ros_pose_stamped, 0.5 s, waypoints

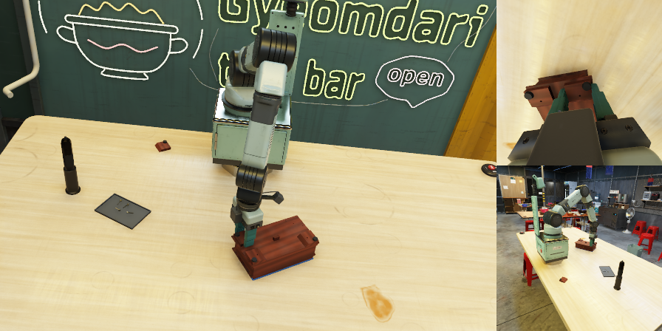R 449 5 839, 0 0 -100, -86 -51 0, 45. Camera 1511 -35 1917, -79 2 -61, -4 99 9
pose: {position: {x: 0.4490, y: 0.0046, z: 0.8386}, orientation: {x: 0.870, y: -0.494, z: 0.000, w: 0.002}}
gripper: {position: 0.0454}

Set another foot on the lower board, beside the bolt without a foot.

pose: {position: {x: 0.4487, y: 0.0054, z: 0.8371}, orientation: {x: 0.869, y: -0.494, z: -0.001, w: 0.003}}
gripper: {position: 0.0604}
